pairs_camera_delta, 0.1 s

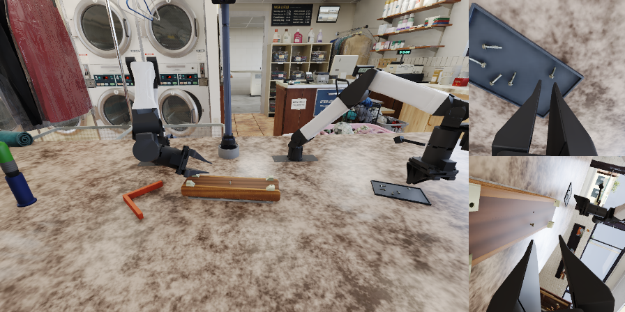R -86 36 668, 93 29 24, 28 -96 5, 28. L 588 82 698, -1 91 41, 100 1 -1, 14. Camera 1167, -1 -91 -41

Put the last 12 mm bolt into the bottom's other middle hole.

R: position x=+0 y=+0 z=+0 grip=+1 | L: position x=+5 y=+5 z=+2 rotation rx=-0.4 ry=+0.8 rz=-0.2
